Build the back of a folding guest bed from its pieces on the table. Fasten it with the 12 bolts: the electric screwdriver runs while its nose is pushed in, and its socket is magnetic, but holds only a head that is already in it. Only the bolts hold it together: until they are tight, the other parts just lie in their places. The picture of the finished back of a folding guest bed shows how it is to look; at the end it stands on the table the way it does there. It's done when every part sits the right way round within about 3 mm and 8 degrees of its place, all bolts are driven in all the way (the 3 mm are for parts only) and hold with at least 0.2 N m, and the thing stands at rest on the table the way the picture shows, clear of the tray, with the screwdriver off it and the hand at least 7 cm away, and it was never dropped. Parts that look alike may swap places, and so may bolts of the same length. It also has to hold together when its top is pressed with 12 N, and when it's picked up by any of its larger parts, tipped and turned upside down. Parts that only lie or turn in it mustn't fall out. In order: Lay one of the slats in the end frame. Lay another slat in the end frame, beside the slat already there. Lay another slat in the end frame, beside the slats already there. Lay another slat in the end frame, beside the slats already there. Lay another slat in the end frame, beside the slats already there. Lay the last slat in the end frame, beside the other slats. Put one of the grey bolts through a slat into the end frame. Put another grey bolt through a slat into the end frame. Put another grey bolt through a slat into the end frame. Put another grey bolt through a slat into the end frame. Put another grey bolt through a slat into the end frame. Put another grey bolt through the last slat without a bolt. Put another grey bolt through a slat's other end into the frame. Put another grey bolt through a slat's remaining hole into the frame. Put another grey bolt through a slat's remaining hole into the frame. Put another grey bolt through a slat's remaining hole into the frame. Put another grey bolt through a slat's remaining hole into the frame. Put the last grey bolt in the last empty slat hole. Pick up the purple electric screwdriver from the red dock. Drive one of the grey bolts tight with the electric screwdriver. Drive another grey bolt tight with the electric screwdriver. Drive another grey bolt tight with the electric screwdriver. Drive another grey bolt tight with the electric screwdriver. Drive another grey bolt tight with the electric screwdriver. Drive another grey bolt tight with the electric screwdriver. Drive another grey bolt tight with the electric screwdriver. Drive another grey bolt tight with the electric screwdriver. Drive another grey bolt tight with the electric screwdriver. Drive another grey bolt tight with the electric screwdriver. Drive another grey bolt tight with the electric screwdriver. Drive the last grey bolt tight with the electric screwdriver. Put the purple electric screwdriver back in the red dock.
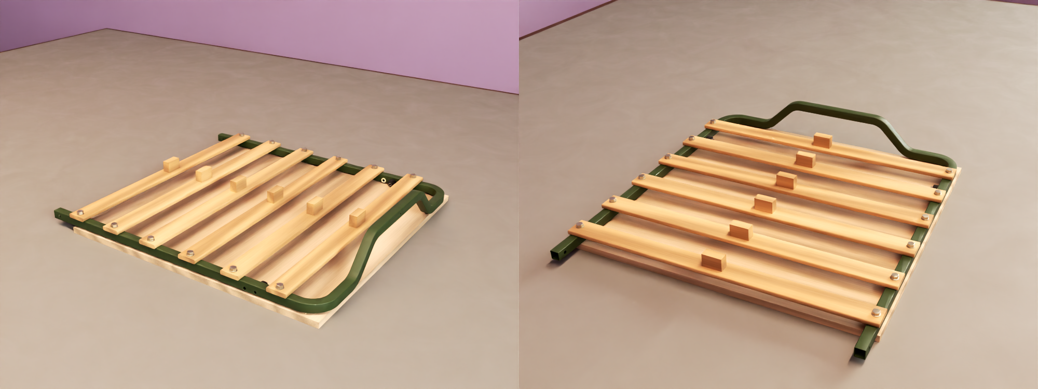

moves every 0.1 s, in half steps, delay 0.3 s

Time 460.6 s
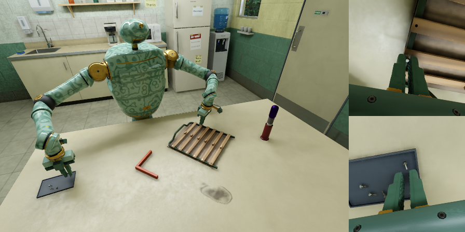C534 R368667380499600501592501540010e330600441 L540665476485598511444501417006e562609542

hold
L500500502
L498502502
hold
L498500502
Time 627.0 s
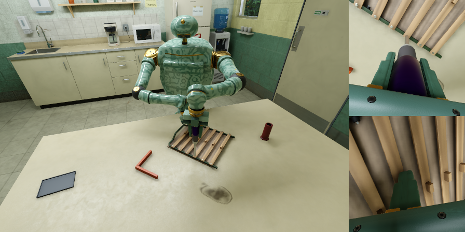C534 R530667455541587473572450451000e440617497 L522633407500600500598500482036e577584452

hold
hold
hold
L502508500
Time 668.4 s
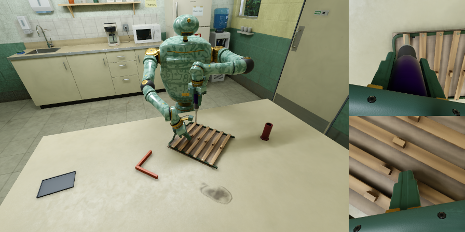C534 R519667440551586507511501401000e455607498 L531632483500600499569499427036e602576496

L500504502502462500500
L500504502502464500500
L500506500502464500500
L502506500502464500500
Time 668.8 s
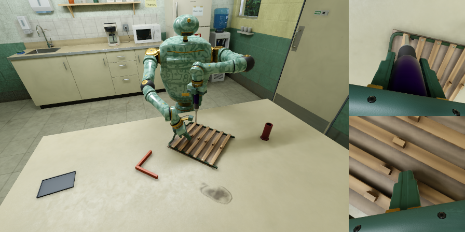C534 R519667440551586507511501401000e455607498 L531632483500600498586499449036e602573496

L502504500502464500500
L502504500502464498500
L500506500502468498500
hold
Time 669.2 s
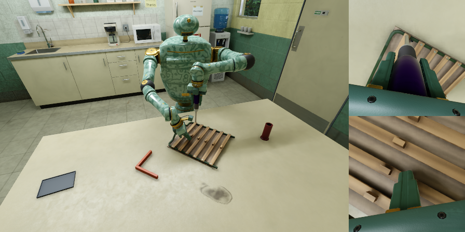C534 R519667440551586507511501401000e455607498 L531632483499600499597500475036e602571496

hold
hold
hold
hold
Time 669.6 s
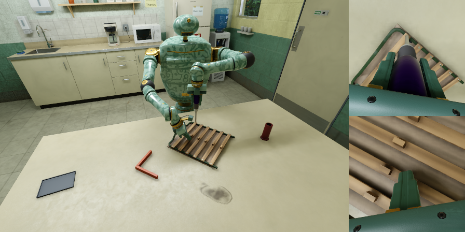C534 R519667440551586507511501401000e455607498 L531633483500600499599500488036e601569496

L500506500
hold
L500506500
hold
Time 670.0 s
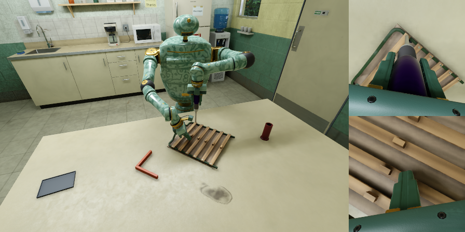C534 R519667440551586507511501401000e455607498 L531633483500600499599500489036e601569496

L500506500
hold
L500506500
hold
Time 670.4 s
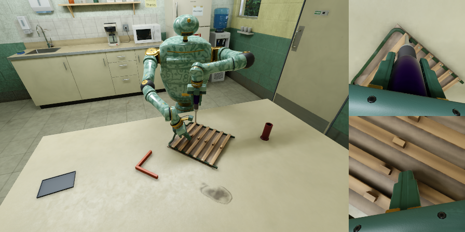C534 R519667440551586507511501401000e455607498 L531633483500600499599500489036e601569496

hold
L500506500
L500508500
hold
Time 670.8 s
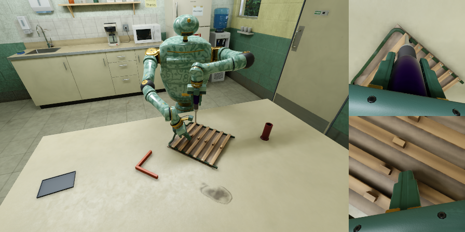C534 R519667440551586507511501401000e455607498 L531633483500600499599499489036e601569496

hold
hold
hold
hold
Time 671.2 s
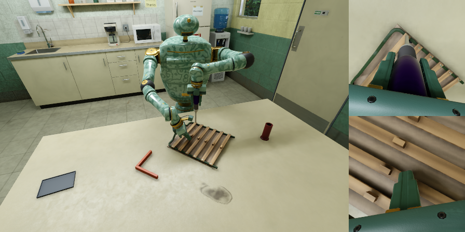C534 R519667440551586507511501401000e455607498 L531633483501600499599499489036e601569496

hold
hold
hold
hold
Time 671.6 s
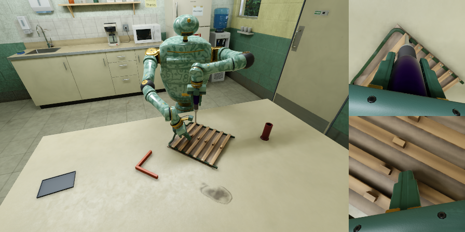C534 R519667440551586507511501401000e455607498 L531633483501600499599499489036e601569496

hold
L500506500
hold
L500508500
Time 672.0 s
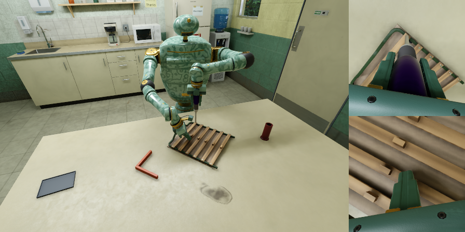C534 R519667440551586507511501401000e455607498 L530633483501600499599499489036e601569496

hold
hold
hold
hold
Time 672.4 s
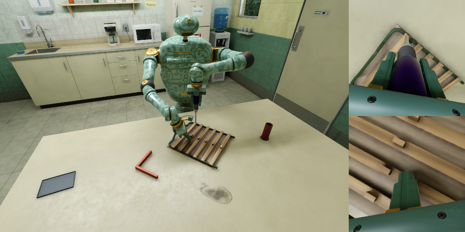C534 R519667440551586507511501401000e455607498 L530634483501600499599499489036e601570496

hold
hold
hold
Le498486502
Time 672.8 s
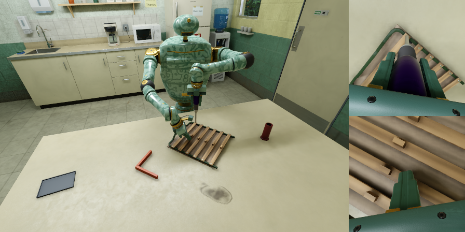C534 R519667440551586507511501401000e455607498 L531634483500600499599499489036e601570496

hold
hold
hold
L500504500
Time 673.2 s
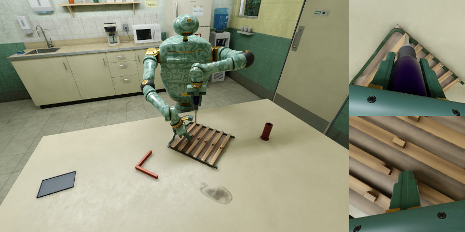C534 R519667440551586507511501401000e455606498 L531634483500600499599499489036e600567496

L500498500
L500490500
L500482500
L503472497
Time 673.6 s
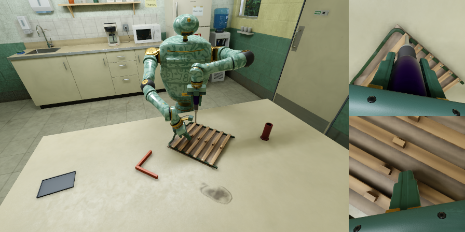C534 R519667440551586507511501401000e455607498 L531633483501600499599499489036e600567496

L512476491
L525484484
L539492475
L543500472
